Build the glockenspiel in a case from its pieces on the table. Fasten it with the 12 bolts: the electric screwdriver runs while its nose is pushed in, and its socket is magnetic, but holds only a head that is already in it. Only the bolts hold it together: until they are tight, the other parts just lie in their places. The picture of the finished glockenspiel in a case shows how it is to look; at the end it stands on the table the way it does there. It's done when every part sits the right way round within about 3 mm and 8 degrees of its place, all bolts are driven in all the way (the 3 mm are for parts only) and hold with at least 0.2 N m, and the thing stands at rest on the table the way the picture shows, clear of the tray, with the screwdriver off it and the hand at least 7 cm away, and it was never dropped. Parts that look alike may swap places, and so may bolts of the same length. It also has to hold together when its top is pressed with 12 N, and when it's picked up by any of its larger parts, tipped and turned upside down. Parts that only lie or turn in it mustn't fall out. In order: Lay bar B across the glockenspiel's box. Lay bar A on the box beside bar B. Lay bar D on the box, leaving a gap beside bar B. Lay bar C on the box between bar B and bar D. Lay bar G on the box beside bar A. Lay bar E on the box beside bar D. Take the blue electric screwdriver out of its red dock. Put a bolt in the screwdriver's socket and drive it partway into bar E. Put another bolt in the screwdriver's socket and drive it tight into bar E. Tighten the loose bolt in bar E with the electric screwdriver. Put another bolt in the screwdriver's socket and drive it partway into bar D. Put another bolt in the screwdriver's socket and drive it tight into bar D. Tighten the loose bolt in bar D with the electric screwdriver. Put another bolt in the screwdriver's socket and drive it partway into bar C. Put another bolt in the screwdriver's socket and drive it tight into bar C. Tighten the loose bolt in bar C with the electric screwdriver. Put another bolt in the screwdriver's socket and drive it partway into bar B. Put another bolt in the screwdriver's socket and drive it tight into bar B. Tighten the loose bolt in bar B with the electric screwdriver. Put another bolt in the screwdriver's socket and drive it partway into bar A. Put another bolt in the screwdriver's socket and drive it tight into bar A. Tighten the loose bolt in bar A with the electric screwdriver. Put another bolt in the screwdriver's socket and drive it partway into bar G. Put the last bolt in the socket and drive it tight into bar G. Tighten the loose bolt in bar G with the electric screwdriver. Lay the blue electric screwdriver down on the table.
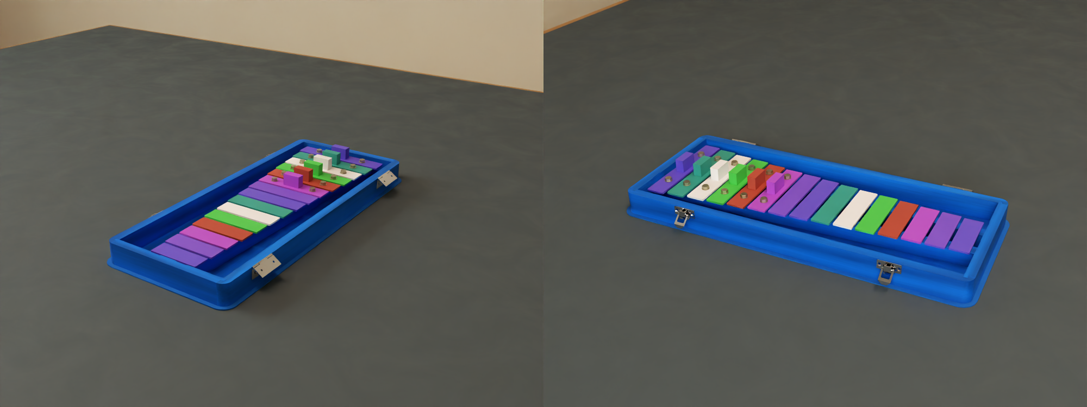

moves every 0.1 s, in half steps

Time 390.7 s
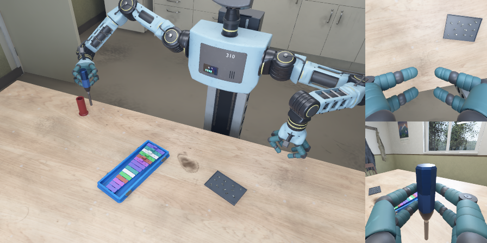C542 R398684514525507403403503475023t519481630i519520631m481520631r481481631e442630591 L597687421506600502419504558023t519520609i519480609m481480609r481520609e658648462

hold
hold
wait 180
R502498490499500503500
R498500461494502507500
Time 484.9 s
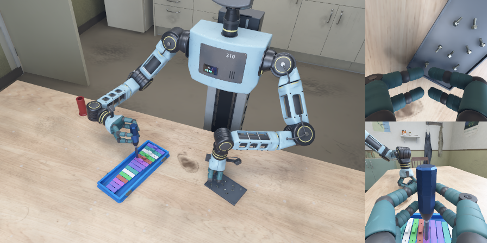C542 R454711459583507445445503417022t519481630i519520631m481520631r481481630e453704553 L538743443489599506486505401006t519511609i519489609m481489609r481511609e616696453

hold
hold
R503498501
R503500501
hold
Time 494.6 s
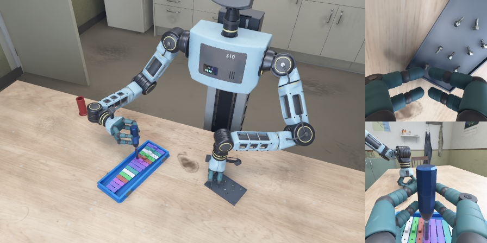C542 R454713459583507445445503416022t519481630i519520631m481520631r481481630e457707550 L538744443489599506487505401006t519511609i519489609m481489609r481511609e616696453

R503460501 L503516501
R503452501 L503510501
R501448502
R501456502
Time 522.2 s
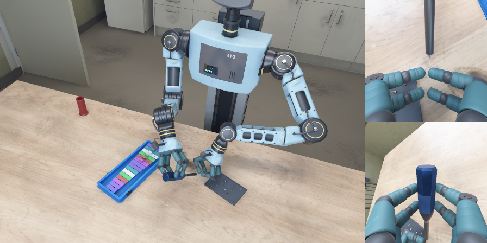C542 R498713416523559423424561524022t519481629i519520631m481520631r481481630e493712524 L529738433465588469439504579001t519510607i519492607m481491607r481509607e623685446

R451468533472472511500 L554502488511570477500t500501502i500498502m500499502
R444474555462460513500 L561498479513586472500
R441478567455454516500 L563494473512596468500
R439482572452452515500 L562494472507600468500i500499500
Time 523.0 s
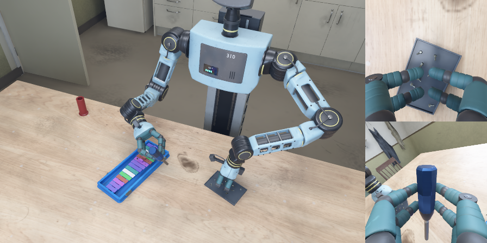C542 R479707435556527422420542457022t519481629i519520631m481520631r481481630e473714546 L546738424486599500541506591006t519511609i519489609m481489609r481511609e628669441

R439482572450452516500 L564498477483600468500
R440482571450452516500 L564496477478600471500
R442484571450452516500 L559502480478592475500
R444488570452452515500 L546514485481570482500
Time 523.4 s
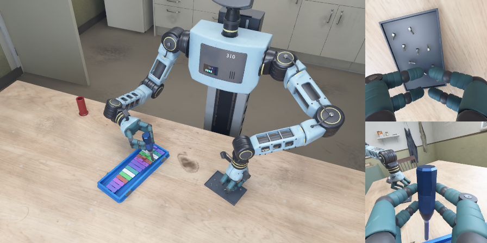C542 R469705446574512434433519428022t519481629i519520631m481520631r481481630e466711548 L554738421499600492583505556006t519511609i519489609m481489609r481511609e628666440

R451498562458456515500 L530522493488544488500
R467518544471470509500 L516518497493522494500
R482530524485484505500
R494528511
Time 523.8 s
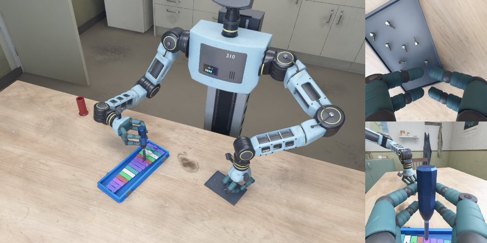C542 R463708453583507445445503417022t519481629i519520631m481520631r481481630e462709546 L556741421501599488590504543006t519511609i519489609m481489609r481511609e629666440

hold
L501500502
L501500502
hold
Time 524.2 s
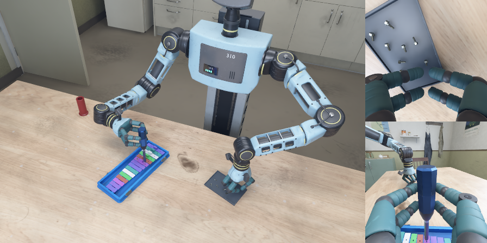C542 R463709453583507445445503417022t519481629i519520631m481520630r481481630e462709546 L556741421501599488590504543006t519511609i519489609m481489609r481511609e629666440

hold
hold
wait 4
R501498502498500501500
hold
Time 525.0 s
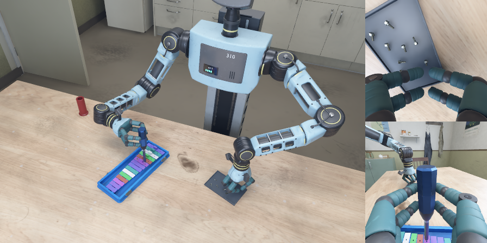C542 R463709453583507445445502416022t519481629i519520631m481520630r481481630e462709546 L556741421501599488590504543006t519511609i519489609m481489609r481511609e629666440

hold
hold
hold
hold
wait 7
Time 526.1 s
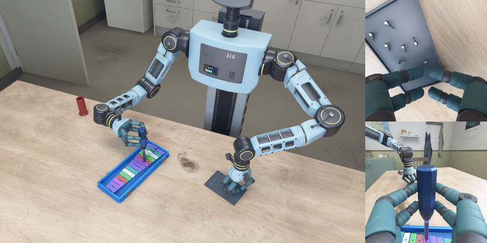C542 R463709453583507445445502416022t519481629i519520631m481520630r481481630e462709546 L556741421501599488590504543006t519511609i519489609m481489609r481511609e629666440

hold
hold
R503502501 L501504502
R502508499 L503512501
R502510499 L503514501
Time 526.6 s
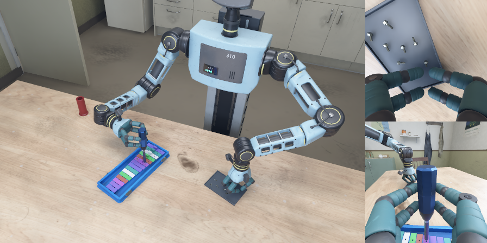C542 R463710453583507445445502416022t519481629i519520631m481520630r481481630e462709546 L556742421501599488590504543006t519511609i519489609m481489609r481511609e629667440

hold
hold
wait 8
R502500504
hold
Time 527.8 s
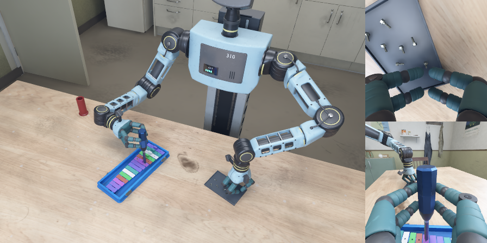C542 R463711453583507445445502416022t519481629i519520631m481520630r481481630e462709546 L556743421501599488590504543006t519511609i519489609m481489609r481511609e629667440

R502502504
hold
R503502501
hold
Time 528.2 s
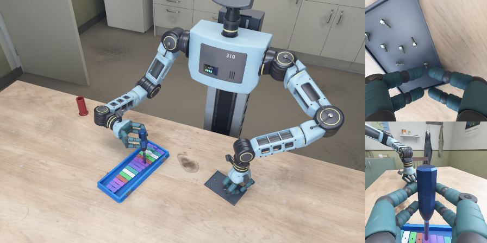C542 R463712453583507445445502416022t519481629i519520631m481520630r481481630e462709546 L556743421501599488590504543006t519511609i519489609m481489609r481511609e629667440

hold
R501500502
hold
hold
hold
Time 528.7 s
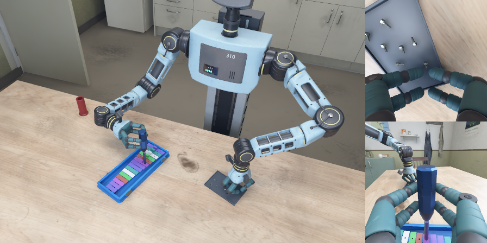C542 R463712453583507445445502416022t519481629i519520631m481520630r481481630e463709546 L556743421501599488590504543006t519511609i519489609m481489609r481511609e629667440

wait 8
R501500502
R501502502
R501504502
R501504502
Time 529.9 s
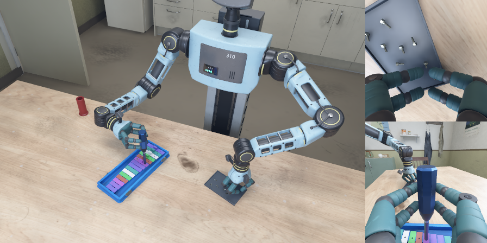C542 R463713453583507445445502416022t519481629i519520631m481520630r481481630e463710546 L556743421501599488590504543006t519511609i519489609m481489609r481511609e629667440

hold
R501504502
R501506502
hold
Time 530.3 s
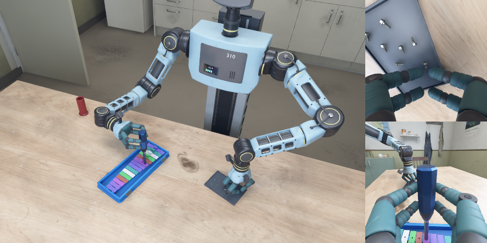C542 R463713453583507445445502416022t519481629i519520631m481520630r481481630e463709546 L556743421501599488590504543006t519511609i519489609m481489609r481511609e629667440

R501508502
hold
R501508502
hold
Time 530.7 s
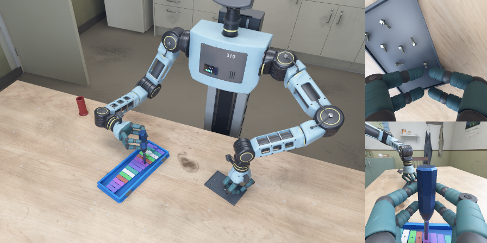C542 R463714453583507445445502416022t519481629i519520631m481520630r481481630e463710546 L557743421501599488590504543006t519511609i519489609m481489609r481511609e629667440

hold
R501506502
hold
R501506502
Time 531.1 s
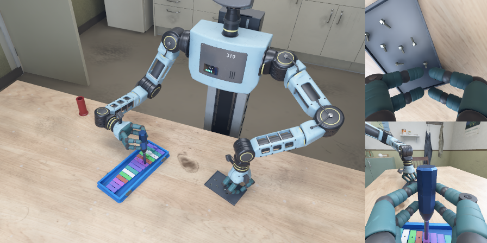C542 R463714453583507445445502416022t519481629i519520631m481520630r481481630e463710546 L557743421501599488590504543006t519511609i519489609m481489609r481511609e629667440

hold
R501506502
hold
R501506502
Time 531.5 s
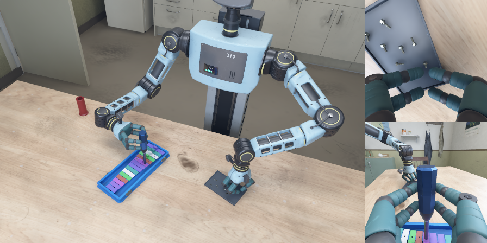C542 R463714453583506445445502416022t519481629i519520631m481520630r481481630e463710546 L557743421501599488590504543006t519511609i519489609m481489609r481511609e629667440

hold
R500508500
hold
hold
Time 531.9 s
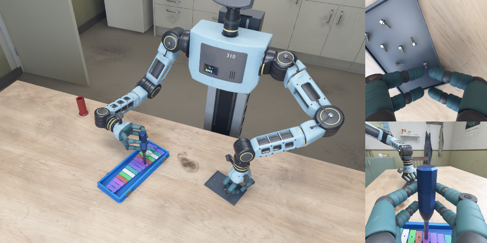C542 R463714453583506445445502416022t519481629i519520631m481520630r481481630e463710546 L557743421501599488590504543006t519511609i519489609m481489609r481511609e629667440

hold
R501506502
hold
R501506502
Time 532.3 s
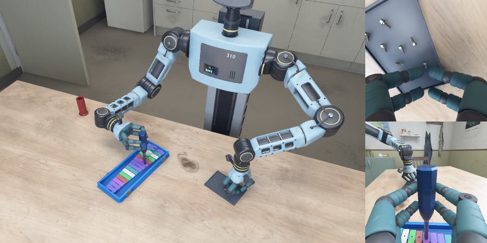C542 R463714453583506445445502416022t519481629i519520631m481520630r481481630e463710546 L557743421501599488590504543006t519511609i519489609m481489609r481511609e629667440

R501508502
hold
hold
hold
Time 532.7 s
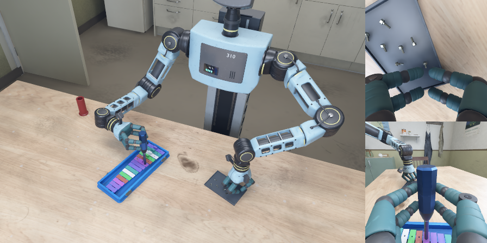C542 R463715453583506445445502416022t519481629i519520631m481520630r481481630e463710546 L557743421501599488590504543006t519511609i519489609m481489609r481511609e629667440

hold
R501508502
hold
hold
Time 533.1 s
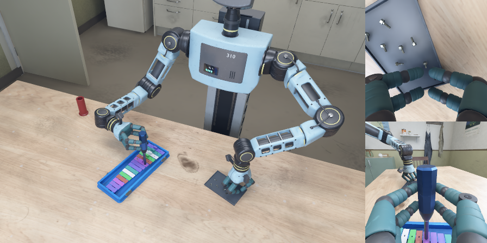C542 R463715453583506445445502416022t519481629i519520631m481520630r481481630e463710546 L557743421501599488590504543006t519511609i519489609m481489609r481511609e629667440

hold
hold
hold
Ri500461476m500462477r500535479
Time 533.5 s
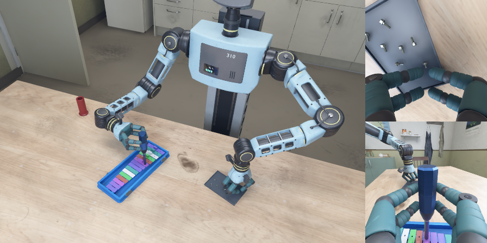C542 R463715453584506446445502416022t519483629i519521631m481521631r481482630e463710545 L557743421501599488590504543006t519511609i519489609m481489609r481511609e629667440

hold
hold
hold
hold
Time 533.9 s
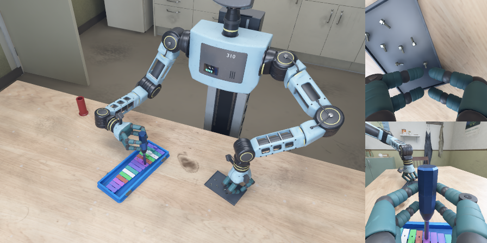C542 R463715453583506445445502416022t519482629i519521631m481521631r481482630e463710546 L557743421501599488590504543006t519511609i519489609m481489609r481511609e629667440

hold
hold
hold
Re506504493
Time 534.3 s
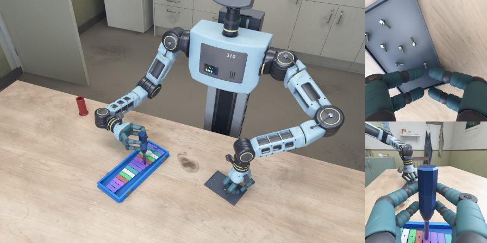C542 R463715453583506445445502416022t519482629i519521631m481521631r481482630e463710546 L557743421501599488590504543006t519511609i519489609m481489609r481511609e629667440

hold
hold
hold
hold
